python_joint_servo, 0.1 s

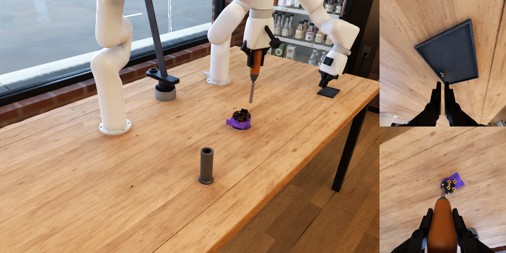R joints 30 12 18 95 -4 73 69, 435 56 276, 1 0 -100, -35 -94 0, 35. L joints -26 35 -9 97 19 67 25, 518 576 51, -12 -34 -93, 94 -35 0, 6. Camera 1011 -902 645, -59 62 -51, 73 69 0
right.servo_j([0.517, 0.212, 0.321, 1.655, -0.074, 1.281, 1.209])
right.gripper.move(0.035)
left.servo_j([-0.456, 0.617, -0.149, 1.692, 0.328, 1.165, 0.444])
left.gripper.move(0.006)

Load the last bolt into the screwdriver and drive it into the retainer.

right.servo_j([0.517, 0.211, 0.321, 1.653, -0.074, 1.283, 1.208])
right.gripper.move(0.000)
left.servo_j([-0.479, 0.631, -0.118, 1.701, 0.316, 1.135, 0.449])
left.gripper.move(0.008)
